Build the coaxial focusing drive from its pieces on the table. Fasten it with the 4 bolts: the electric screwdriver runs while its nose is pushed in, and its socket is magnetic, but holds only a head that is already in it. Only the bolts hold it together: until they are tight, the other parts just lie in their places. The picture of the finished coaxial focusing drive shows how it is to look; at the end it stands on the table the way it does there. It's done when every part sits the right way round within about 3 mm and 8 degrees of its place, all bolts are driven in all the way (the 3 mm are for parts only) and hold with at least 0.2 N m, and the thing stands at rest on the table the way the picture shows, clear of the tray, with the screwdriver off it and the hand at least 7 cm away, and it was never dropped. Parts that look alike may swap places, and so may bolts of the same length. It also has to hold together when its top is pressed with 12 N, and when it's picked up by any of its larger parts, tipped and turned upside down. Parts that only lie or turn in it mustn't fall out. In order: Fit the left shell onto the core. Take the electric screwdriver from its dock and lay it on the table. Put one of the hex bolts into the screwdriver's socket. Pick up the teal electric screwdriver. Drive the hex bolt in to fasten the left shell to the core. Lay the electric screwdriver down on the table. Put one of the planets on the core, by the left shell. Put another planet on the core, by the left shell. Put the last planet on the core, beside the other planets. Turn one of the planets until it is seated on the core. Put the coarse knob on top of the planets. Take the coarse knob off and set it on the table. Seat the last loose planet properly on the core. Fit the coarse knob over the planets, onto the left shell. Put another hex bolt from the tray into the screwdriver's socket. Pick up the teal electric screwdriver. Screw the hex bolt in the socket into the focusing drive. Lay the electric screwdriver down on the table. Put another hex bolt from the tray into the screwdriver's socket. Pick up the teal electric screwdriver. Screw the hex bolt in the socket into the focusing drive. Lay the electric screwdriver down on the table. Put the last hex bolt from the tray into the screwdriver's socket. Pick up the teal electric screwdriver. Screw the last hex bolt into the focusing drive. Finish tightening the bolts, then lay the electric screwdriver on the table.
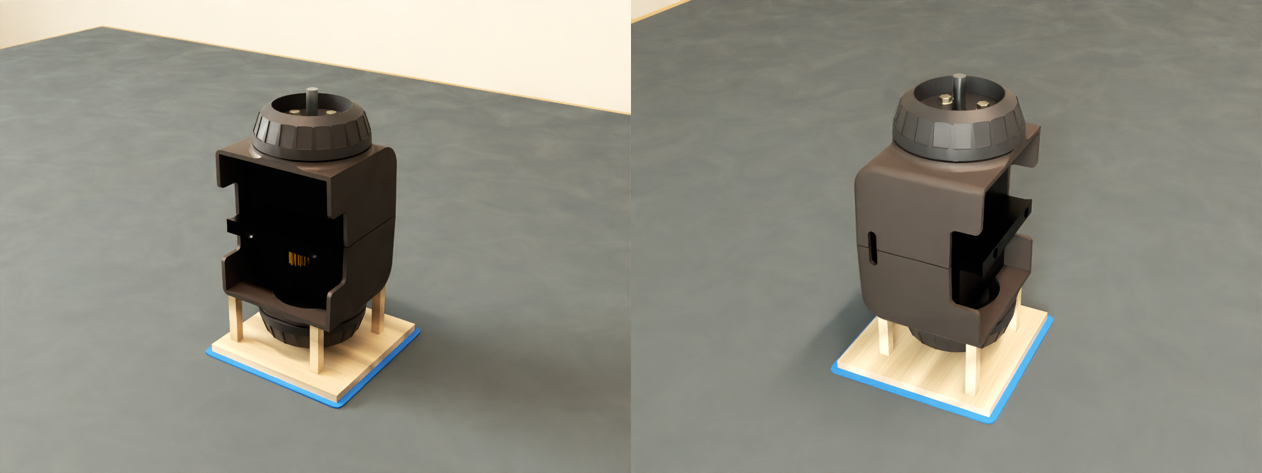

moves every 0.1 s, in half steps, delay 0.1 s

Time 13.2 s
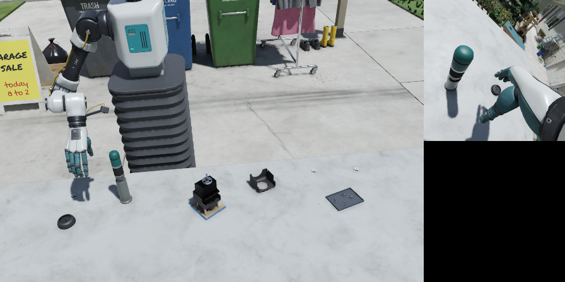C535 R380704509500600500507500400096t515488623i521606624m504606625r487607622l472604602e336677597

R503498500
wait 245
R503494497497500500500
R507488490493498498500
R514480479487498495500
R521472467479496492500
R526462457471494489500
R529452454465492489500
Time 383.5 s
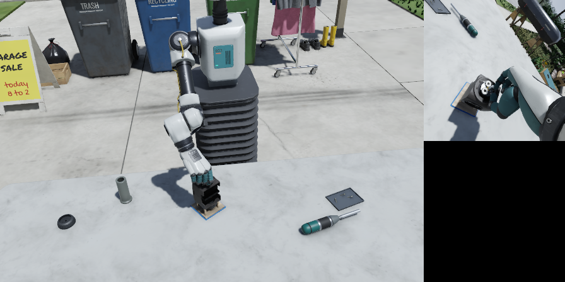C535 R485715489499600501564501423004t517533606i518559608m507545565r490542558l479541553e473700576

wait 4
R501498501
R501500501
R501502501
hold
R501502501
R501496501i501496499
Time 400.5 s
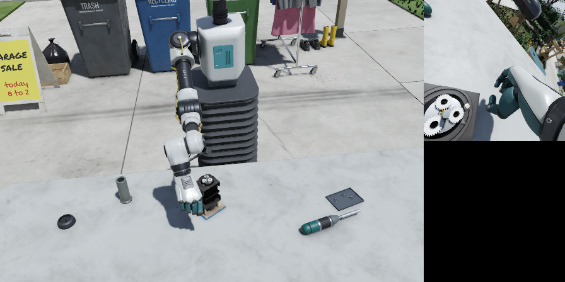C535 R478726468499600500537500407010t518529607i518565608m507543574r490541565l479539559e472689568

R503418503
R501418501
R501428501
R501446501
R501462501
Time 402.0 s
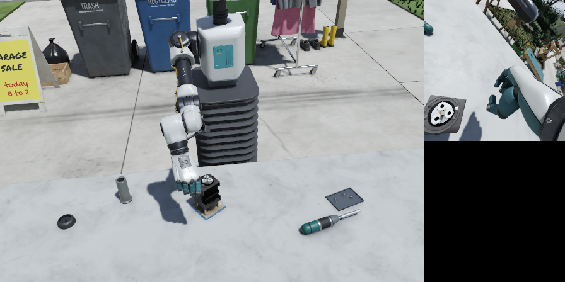C535 R478706467499600500537500407010t518529607i518565608m507543574r490541565l479539559e472682564

B500489523
B500483535
B500477546
B501472556
B501467566
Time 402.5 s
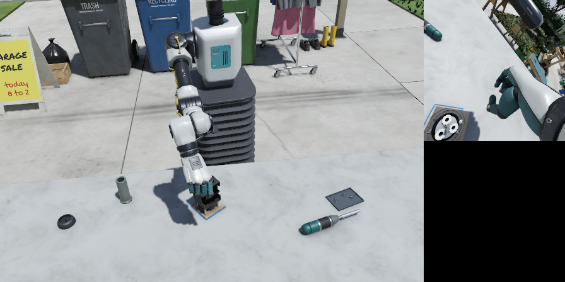C535 R489706465499600500545500411010t518529607i518565608m507543574r490541565l479539559e474682561

B502464572
B502462577
B502460581
B502459583
B502459583
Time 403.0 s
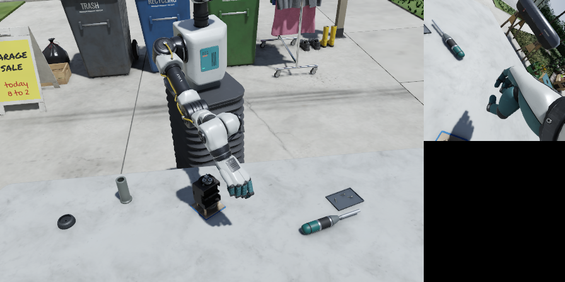C535 R519706463499600500567500425010t518529607i518565608m507543574r490541565l479539559e480682551

B502459582
B502461577
R500496503 B502464572
B501468565
B501472557
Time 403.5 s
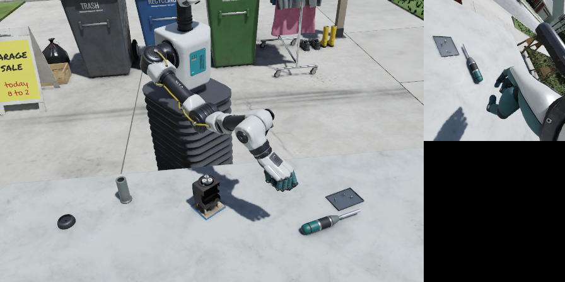C535 R551706469499600500585500447010t518529607i518565608m507543574r490541565l479539559e489682543

B501477547
B500482537
B500488524
B500494512
hold
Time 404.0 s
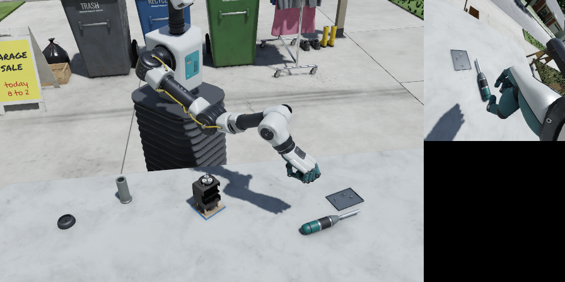C535 R567706476499600500592501461010t518529607i518565608m507543574r490541565l479539559e495682541

hold
hold
hold
hold
hold
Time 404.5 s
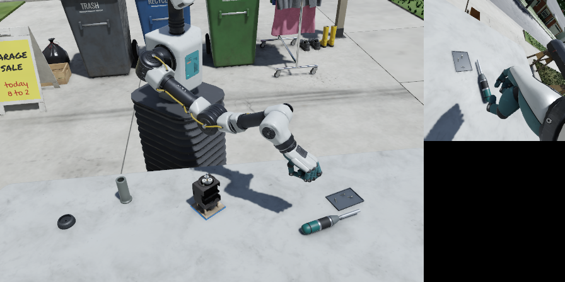C535 R568706477499600500592500461010t518529607i518565608m507543574r490541565l479539559e495682540

hold
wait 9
R497496503
R491496505499494499500
R480496508496488498500
R466494510493480498500
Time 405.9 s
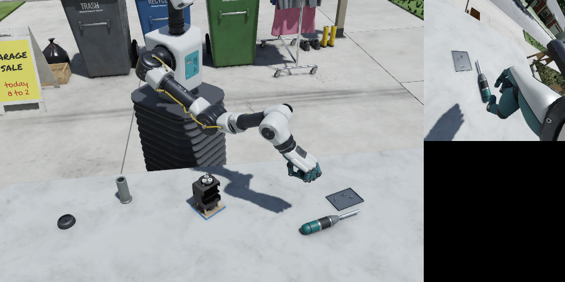C535 R568706477500600500593500462010t518529607i518565608m507543574r490541565l479539559e495683540

R454494512492472497500
R444494513492466497500
R439496513490462495500
R436494513490462495500
R434494514490462495500
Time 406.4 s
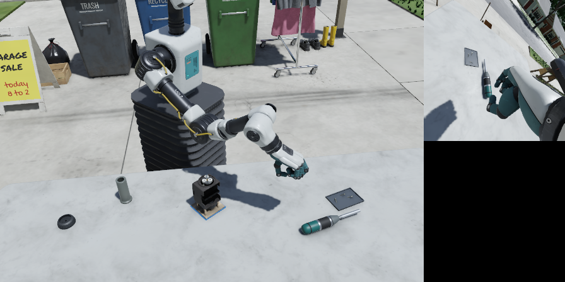C535 R557705479503600493599496484010t518529607i518565608m507543574r490541565l479539559e486692539

R433492516490460495500
R434494514490460495500
R434494514493460495500
R436496513493460495500
R436494513490460495500
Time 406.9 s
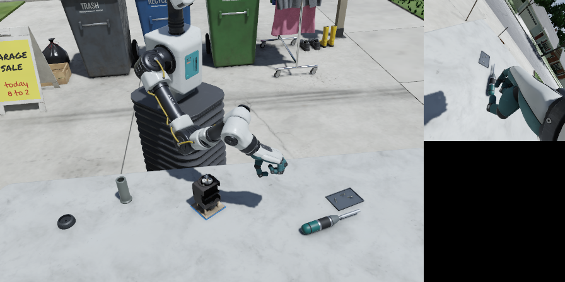C535 R542704482511598486598491517010t518529607i518565608m507543574r490541565l479539559e471700533

R436494513490460495500
R434494514490462495500
R433494513490462495500
R433494513490460495500
R434494511490460495500
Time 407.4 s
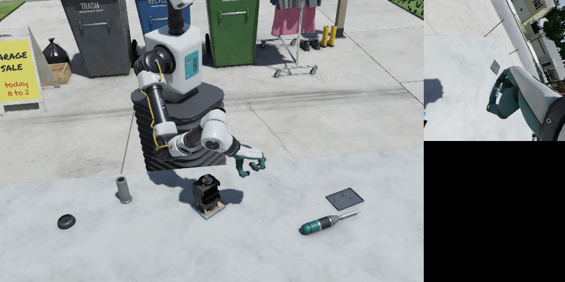C535 R527704484520596483587491548010t518529607i518565608m507543574r490541565l479539559e452702526

R434494511493460495500
R437494512493460495500
R437492512490462495500
R437494512490462495500
R436494513490462495500
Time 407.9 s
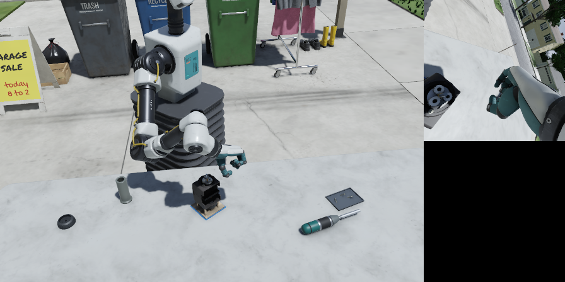C535 R512703487529594483567493574010t518529607i518565608m507543574r490541565l479539559e431697519

R436494513490460495500
R439494513490462495500
R441494513493464495500
R453498511494472497500
R464504508496478498500
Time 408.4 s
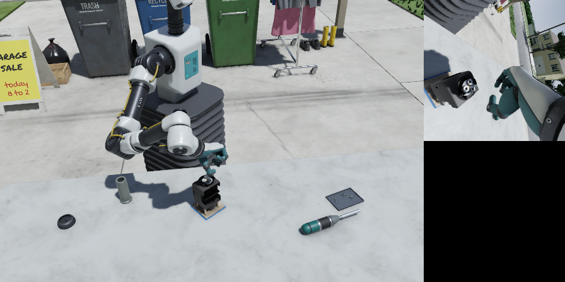C535 R497702489538591485540498592010t518529607i518565608m507543574r490541565l479539559e413686516

R479514506497486500500
R489518502
R496514501
hold
R500498503
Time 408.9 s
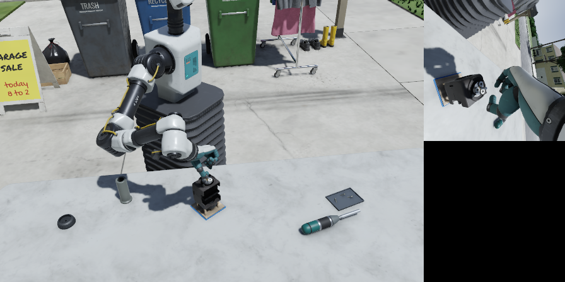C535 R492706490540591488530500595010t518529607i518565608m507543574r490541565l479539559e408683516

hold
hold
hold
hold
hold
R500496503499500499500
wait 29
R500498503
R503510503
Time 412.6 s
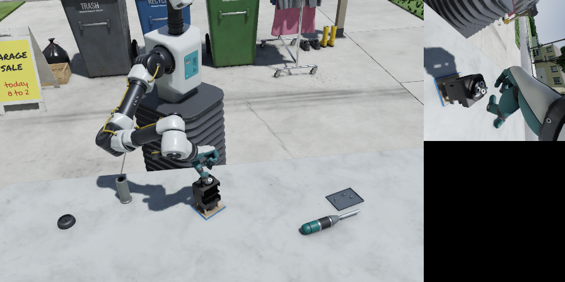C535 R492706490541591487530500595010t518529607i518565608m507543574r490541565l479539559e407683516

R506524503
R506532503
R506532503
R503528503
R503522503
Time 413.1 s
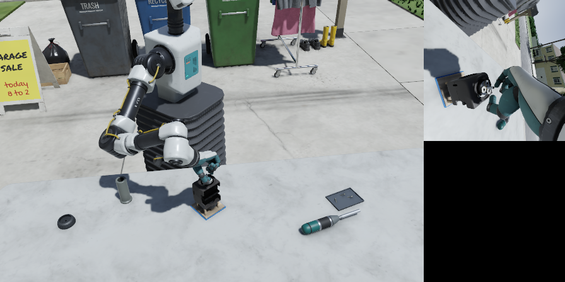C535 R493712490541591487530500595010t518529607i518565608m507543574r490541565l479539559e409687518

R500512503
hold
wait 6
Rt500502500i500498500
Rt500503499i500498499
Rt500504498i500497499m500500497r500500497l501500498
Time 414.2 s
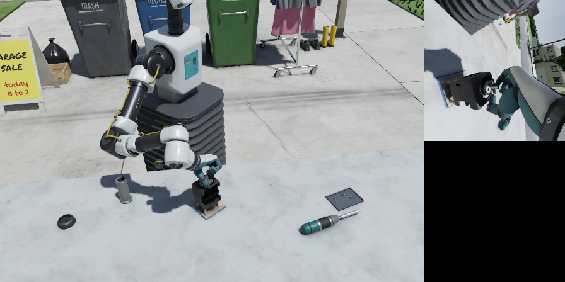C535 R493715490541591487530500595010t518529607i518565608m507543574r490541565l479539559e409689519

Rl501500497
Rm500500497r500500497
Rt500501500i500499500m500500497r500500497l500500497
Rt500501500i500498500m500500497
Rt500502500m500500497r500501497l500501498
Ri500498500m500500497
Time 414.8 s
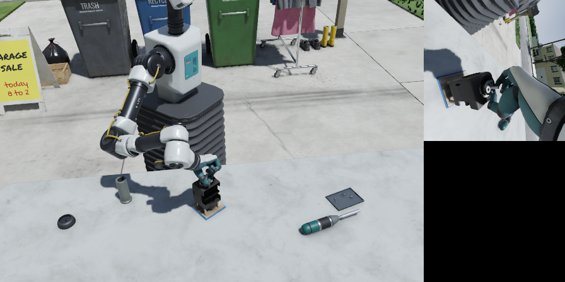C535 R493715490541591487530500595004t518534605i518561607m507543569r490540561l479539555e409689519

Rt500502500i500498500r500501498l500501499
Rm500501498l500501499
Rt500503499i500498499l500501499
Ri500497499
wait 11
R503498503499500501500
R506496503499502501500
